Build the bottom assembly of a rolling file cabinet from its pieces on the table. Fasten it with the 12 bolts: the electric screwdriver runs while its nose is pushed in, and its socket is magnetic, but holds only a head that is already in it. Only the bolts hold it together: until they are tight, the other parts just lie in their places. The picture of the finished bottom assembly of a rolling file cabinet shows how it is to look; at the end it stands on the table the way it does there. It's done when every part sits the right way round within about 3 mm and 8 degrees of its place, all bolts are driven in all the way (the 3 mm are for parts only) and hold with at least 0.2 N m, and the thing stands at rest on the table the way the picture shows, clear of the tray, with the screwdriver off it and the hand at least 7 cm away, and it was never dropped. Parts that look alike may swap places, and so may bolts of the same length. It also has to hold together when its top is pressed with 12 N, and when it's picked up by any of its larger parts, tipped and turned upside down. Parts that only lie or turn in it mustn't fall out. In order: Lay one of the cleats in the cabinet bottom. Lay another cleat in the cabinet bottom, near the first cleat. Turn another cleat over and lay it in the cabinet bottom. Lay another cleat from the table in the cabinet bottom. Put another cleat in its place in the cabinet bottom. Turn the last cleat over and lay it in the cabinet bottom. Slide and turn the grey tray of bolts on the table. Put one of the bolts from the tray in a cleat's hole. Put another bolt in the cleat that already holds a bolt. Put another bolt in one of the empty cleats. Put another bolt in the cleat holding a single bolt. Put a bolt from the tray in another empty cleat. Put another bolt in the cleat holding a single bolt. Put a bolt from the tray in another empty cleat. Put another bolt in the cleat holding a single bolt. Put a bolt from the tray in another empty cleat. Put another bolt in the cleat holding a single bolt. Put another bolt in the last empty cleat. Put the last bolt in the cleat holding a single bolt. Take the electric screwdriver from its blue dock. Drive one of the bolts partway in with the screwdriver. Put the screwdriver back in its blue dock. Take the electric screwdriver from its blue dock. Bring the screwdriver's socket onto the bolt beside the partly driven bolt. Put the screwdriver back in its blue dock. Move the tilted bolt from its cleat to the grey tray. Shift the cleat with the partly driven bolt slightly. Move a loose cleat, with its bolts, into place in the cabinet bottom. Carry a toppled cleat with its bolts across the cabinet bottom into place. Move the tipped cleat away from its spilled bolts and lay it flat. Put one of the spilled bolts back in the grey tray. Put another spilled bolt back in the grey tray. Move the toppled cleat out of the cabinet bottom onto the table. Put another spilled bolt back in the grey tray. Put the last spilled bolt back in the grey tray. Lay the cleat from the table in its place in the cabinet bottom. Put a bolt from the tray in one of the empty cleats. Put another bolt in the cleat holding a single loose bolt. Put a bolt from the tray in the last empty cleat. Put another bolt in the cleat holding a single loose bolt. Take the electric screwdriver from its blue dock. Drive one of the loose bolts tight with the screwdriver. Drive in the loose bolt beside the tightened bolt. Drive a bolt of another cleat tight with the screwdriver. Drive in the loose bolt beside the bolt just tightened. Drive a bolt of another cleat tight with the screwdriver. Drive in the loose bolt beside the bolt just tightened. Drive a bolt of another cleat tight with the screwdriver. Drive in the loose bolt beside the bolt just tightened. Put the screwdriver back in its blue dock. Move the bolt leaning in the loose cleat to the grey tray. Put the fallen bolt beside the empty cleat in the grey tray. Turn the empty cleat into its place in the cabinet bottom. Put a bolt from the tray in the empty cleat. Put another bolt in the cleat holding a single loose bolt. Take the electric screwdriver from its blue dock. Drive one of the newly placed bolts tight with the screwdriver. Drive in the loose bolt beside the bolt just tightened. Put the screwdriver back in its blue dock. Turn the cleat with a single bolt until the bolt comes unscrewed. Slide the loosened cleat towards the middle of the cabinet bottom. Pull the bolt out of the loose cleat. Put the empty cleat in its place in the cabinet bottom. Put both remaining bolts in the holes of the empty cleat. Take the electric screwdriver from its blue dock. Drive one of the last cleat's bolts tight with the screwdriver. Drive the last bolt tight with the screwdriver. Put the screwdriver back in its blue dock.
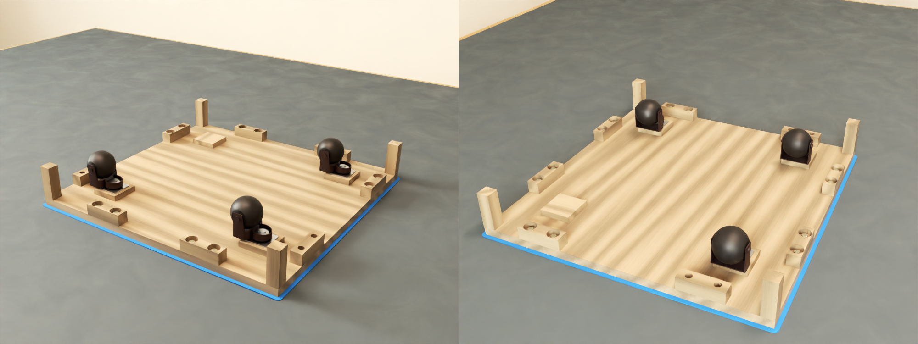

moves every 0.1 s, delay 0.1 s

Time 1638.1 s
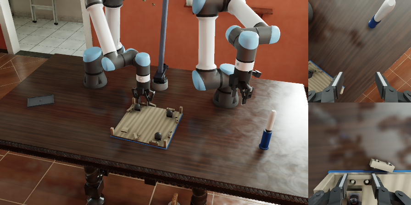C534 R486762634500600500594500466045 L595697547500600501542501409062

hold
hold
hold
hold
hold
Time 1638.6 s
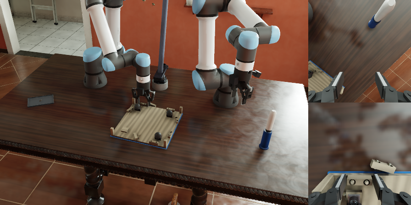C534 R486762634500600500594500467055 L595697547500600501542501409062

hold
hold
hold
hold
hold
hold
